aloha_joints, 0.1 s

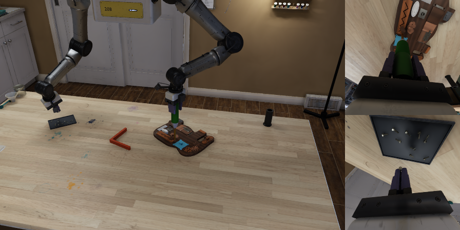R joints -23 13 17 86 14 -88 110, 135 -430 838, -36 2 -93, 73 -62 -30, 2. L joints -14 51 -37 123 28 -77 -69, 214 283 973, 0 -2 -100, -88 47 0, 37. Torso joints 717. Base. Camera 1520 552 1780, -83 -18 -53, -21 98 0
[-0.251, 0.888, -0.654, 2.138, 0.489, -1.339, -1.199, 0.39, -0.397, 0.224, 0.305, 1.497, 0.239, -1.543, 1.922, 0.02, 0.717, 0.000, 0.000, 0.000]

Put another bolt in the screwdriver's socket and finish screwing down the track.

[-0.252, 0.886, -0.656, 2.131, 0.487, -1.336, -1.201, 0.00, -0.357, 0.266, 0.262, 1.468, 0.391, -1.648, 1.743, 0.00, 0.717, 0.000, 0.000, 0.000]
